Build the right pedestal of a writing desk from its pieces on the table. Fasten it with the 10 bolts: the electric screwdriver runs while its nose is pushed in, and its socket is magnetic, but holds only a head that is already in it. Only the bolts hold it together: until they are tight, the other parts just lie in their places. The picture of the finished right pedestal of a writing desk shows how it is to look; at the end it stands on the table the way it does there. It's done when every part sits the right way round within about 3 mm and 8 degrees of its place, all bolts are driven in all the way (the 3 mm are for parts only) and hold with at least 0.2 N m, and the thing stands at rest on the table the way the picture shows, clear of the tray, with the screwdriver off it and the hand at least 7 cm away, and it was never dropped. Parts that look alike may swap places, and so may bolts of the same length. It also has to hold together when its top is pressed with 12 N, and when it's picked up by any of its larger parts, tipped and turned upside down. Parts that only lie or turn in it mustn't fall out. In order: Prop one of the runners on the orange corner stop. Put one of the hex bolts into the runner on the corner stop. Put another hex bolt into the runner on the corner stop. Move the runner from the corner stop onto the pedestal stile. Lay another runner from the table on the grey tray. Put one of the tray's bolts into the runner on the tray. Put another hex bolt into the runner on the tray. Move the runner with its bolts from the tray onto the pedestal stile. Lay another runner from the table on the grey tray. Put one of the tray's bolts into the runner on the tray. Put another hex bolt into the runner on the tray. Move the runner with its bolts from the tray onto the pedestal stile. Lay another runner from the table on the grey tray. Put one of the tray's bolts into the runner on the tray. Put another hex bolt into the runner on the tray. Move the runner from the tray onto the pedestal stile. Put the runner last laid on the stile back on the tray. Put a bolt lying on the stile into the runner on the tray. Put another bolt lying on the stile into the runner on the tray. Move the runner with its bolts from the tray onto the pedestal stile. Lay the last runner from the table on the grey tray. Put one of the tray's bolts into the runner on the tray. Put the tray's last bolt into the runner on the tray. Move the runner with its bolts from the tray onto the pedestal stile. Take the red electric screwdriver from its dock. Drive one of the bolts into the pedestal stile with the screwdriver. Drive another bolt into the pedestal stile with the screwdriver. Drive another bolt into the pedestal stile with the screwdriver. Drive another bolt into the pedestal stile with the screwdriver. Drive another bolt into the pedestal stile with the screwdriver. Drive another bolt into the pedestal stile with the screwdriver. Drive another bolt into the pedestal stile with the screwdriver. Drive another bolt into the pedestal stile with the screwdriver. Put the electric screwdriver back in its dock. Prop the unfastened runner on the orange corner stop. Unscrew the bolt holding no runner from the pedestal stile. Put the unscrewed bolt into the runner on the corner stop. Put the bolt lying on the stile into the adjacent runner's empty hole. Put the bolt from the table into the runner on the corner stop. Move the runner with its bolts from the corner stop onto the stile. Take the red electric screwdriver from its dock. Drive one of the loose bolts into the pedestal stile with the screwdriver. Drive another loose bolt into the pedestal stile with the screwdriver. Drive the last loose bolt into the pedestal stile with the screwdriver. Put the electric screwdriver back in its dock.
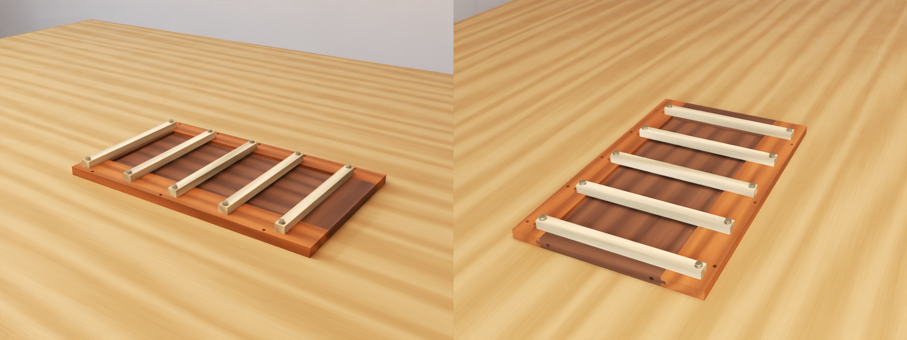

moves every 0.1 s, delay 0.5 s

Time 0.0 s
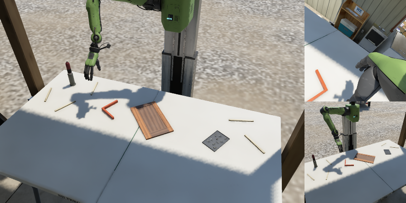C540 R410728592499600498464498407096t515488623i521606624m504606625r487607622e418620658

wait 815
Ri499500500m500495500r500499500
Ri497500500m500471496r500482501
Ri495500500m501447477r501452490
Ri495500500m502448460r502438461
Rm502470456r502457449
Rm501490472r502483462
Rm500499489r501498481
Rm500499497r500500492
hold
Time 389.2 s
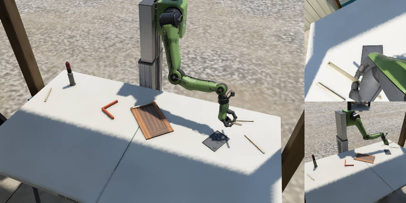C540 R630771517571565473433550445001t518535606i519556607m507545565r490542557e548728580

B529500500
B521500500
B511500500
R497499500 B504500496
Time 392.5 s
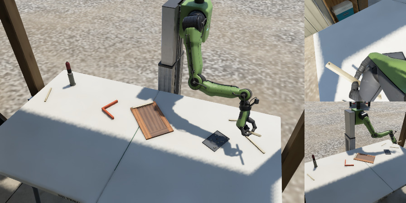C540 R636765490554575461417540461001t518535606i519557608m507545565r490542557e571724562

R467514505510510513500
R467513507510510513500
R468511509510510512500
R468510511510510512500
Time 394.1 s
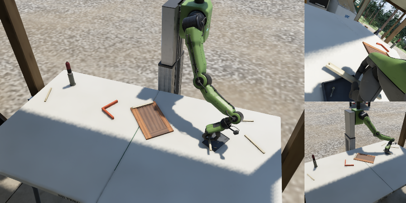C540 R585791506485599500402485512001t518535606i519556608m507545565r490542557e577720559

R500500500
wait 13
R500501500500499500500
R501504500500499499500
R501506500500499499500
R500506500
R500505500500500499500
hold
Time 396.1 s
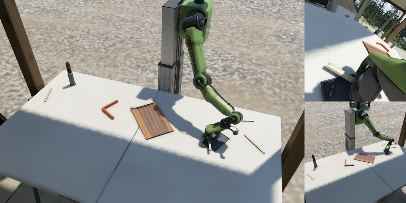C540 R585791506485599499402485511001t518535606i519556608m507545565r490542557e577720559

hold
hold
hold
hold
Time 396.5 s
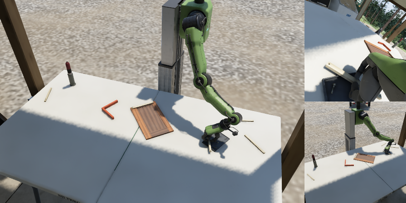C540 R585794506487599499401487510001t518535606i519556608m507545565r490542557e577720559

hold
R500500501
R500501501
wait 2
R500501500
hold
R500501500
hold
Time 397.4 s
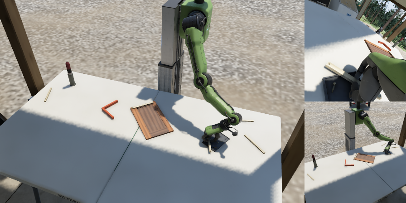C540 R585794506487599499401487510001t518535606i519556608m507545565r490542557e578720559

R501501500
hold
R500501500
hold
R500500500500500500500t500503499
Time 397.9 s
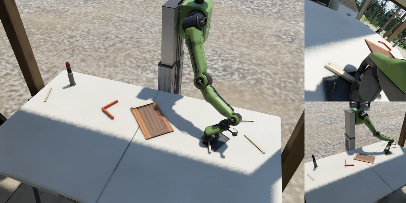C540 R585795506487599499401487510001t518535606i519556608m507545565r490542557e578720559

hold
hold
hold
hold
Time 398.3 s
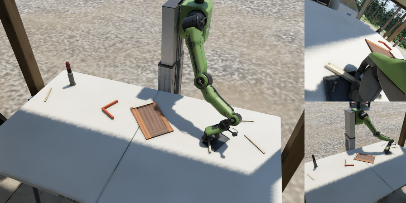C540 R585795506488599499401488510001t518535606i519556608m507545565r490542557e578720559

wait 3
R500500501t500502499i500497498
Rt500501500i500499500
Rt500499500i500501500
Rt500497500i500503500
hold
hold
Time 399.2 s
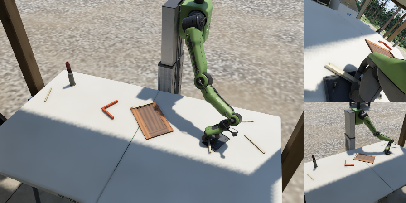C540 R585795506488599499401488510001t518535606i519556608m507545565r490542557e578720559

Rt500498500i499504500m500499503r500499503
Rt500499500m500499505r500499505
Rm500500506r500498506
Rm500500506r500499505
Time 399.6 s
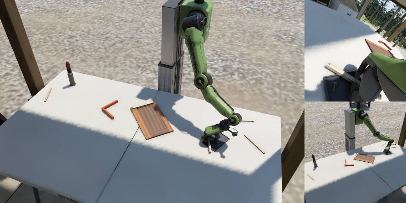C540 R585795506487599499401488510005t518532606i519559608m507545565r490542557e578720559

Rt500499500i500501500r500499504
hold
R500498500m500500501
R500496500
R500494500500500501500t500501500i500499500m500500501
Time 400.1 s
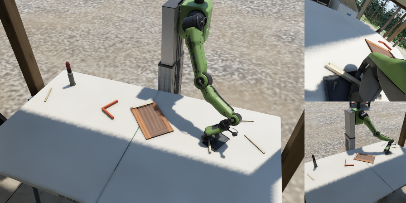C540 R585795506487599499401488510008t518531606i518563608m507544570r490541563e578720559

R500492500
R500488501500499502500
R500483500500499502500
R500482500500500502500
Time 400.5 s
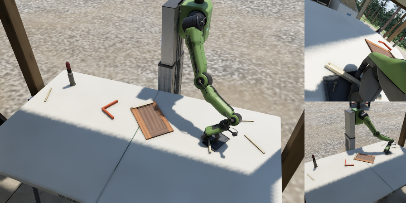C540 R585795506487599499401487510009t518530606i518564608m507544573r490540566e578720559

R500489500
hold
hold
hold
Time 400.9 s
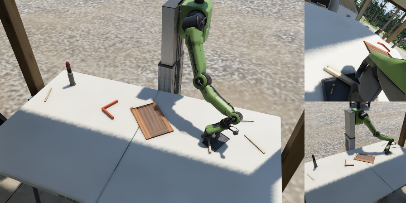C540 R585790506485599499402485509008t518531606i518563608m507544574r490540566e575721559

hold
hold
hold
hold
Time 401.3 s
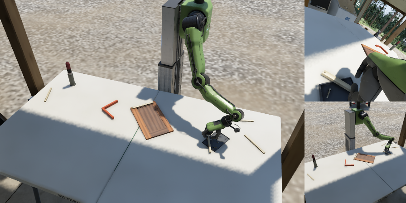C540 R585787506484599499402484510007t518531606i518563608m507544574r490540566e574721559

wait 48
R500498500500498500500
R501495500502495499500i500499500
R502494501503491499500t500501499i500498499
R504494501503487498500t499500500i500499500
R504496502503484497500t500501500i500498500
R504497502502483497500t500500501i500500501
R504497502501482496500t500502499i500498499
R505498502500482496500t500501500i500499500
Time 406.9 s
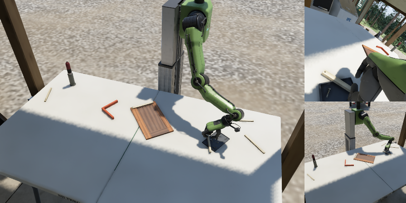C540 R586785506484599500401484504007t518531606i518563608m507544574r490540566e572721559

R505499503500482496500
R505499503499482496500
R505499503499482496500
R504500504498482496500
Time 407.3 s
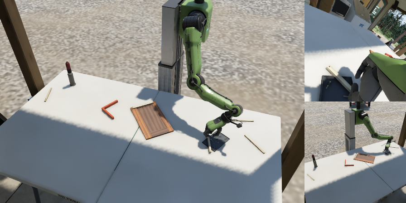C540 R588784507488599500403489480006t517532606i518561608m507544574r490540566e564724562

R504501504498482496500t500501500
R504501503498482496500t500500501i500499500
R504500503498482497500t500501499i500498499
R505500503498482497500t501503498i501496498m500500498r500500499
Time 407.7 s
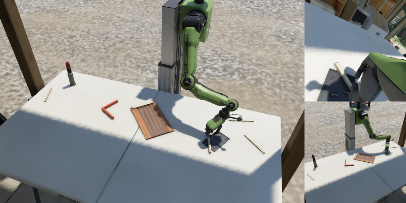C540 R590783507494600497412494454004t517533606i518561608m507544574r490540566e554725565

R505500504498482497500t501506497i501494497m500500497r500500497
R505501505498482497500m500500497
R505501505498482497500t499499502i499502502m500500502r500500502
R505501505498482498500m500500502
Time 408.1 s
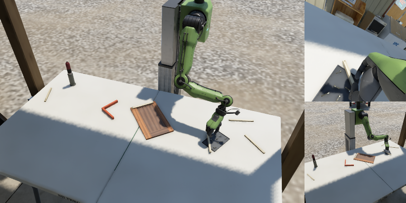C540 R592783508501600493427496431004t517533607i518560608m507544574r490540566e545725567

R506501505498482498500t499497502i499504502
R507501505498482498500m499500501
R506502506498482499500
R506503507499482499500m500500501
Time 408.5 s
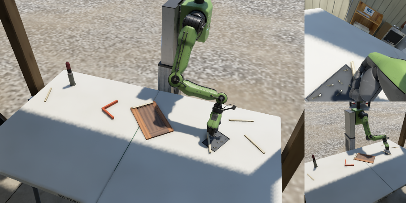C540 R594783510506599492446497416000t518538604i519555605m507544571r490540563e538723568

R506505508499482499500
R507506508499483498500
R506510506500488498500
R503514504501495498500
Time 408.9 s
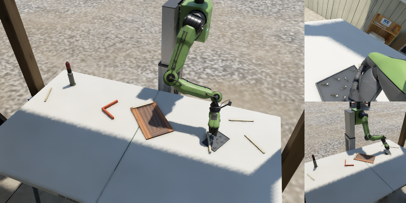C540 R597783512512599492474495404001t517535606i518559608m506543574r490540566e529720568

R502512502
hold
hold
R500500500500500500500
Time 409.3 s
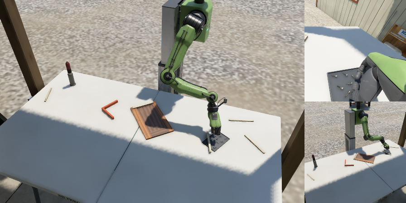C540 R600786515515599494500494400002t517535606i518559608m507543574r490540566e526719570

hold
hold
hold
hold
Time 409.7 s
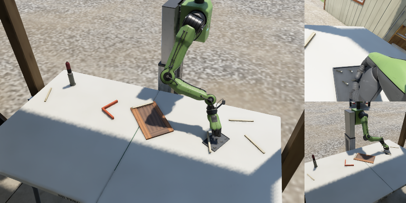C540 R601790516517598495502495400002t517535606i518559608m507543574r490540566e526720571

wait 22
R502501500
R505505500501500500500
R509508500
R512510500502500500500
R511510500
R505509500501500500500
R501506500
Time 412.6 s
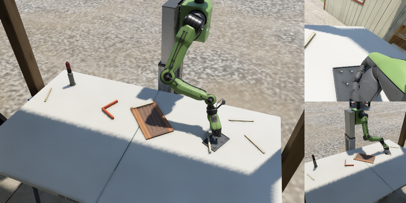C540 R602790516517598496502495400002t517535606i518559608m507543574r490540566e528721572

hold
R500500500500500500500
hold
hold
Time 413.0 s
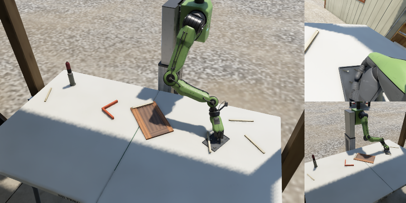C540 R606794516517599498502498400002t517535606i518559608m507543574r490540566e532725573

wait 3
R500501500
hold
R500501500
hold
R500501501
R500501501
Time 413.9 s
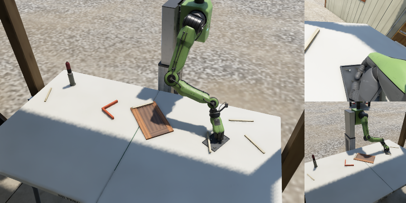C540 R606796516517599499502498400002t517535606i518559608m507543574r490540566e533726574

hold
R499501500500500500500
R499502500
R500500500
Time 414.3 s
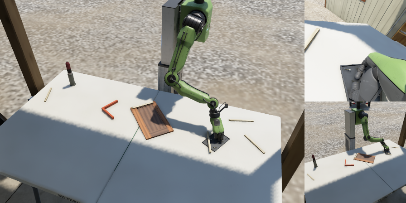C540 R606796516517599499502498400002t517535606i518559608m507543574r490540566e533726574

hold
hold
hold
hold
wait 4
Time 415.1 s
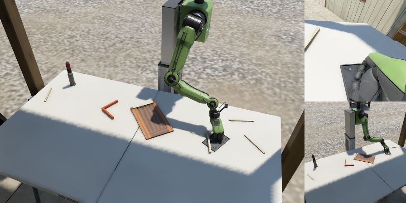C540 R606796516517599499502498400001t517535606i518559608m507543574r490540566e533726574

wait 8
Rt500504500i500495500
hold
R500501500i500495500
Rt500502500i500495500
Rt500502500
Rt500503500i500497500
Rt500500499i500499499m500500499r500500499
Ri501498499m500500497r500500497
Rt501500499
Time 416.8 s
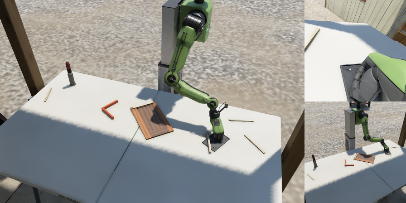C540 R606796516517599499502498400000t517539606i519554608m507543574r490540566e534726574

Rt500502499i500497499m500500497r500500497
Ri500498499m500500497r500501498
R500496501t500503499r500501498
R500491501499500500500m500500498
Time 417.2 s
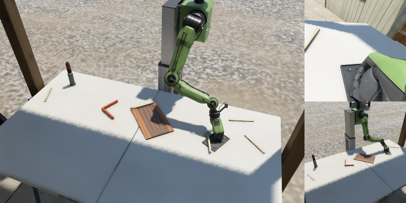C540 R606797516517599499502498400000t517539606i519552608m507543573r490540565e534726574

R500488500r500500499
R500488500499501500500t501502499
R500491500
hold
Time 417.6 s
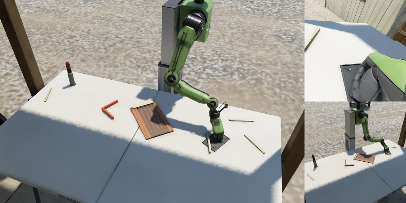C540 R606796516517599499502499400000t517539606i519552608m507544570r490541562e534726574

hold
hold
hold
R500500500
